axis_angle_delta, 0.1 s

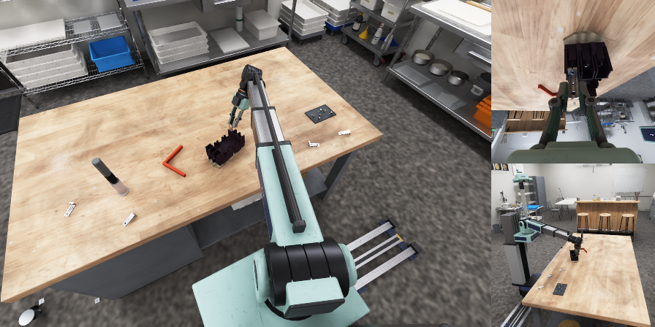R 745 -154 125, -20 51 -84, -94 -34 1, 17. Base. Camera 20 138 899, 52 -25 -82, -44 -90 0

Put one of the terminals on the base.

position: -0.1 0.0 -0.1; rotation: 0.96 0.13 -0.23 0.2; gripper: 0.0
base: 0.0 0.0 0.0
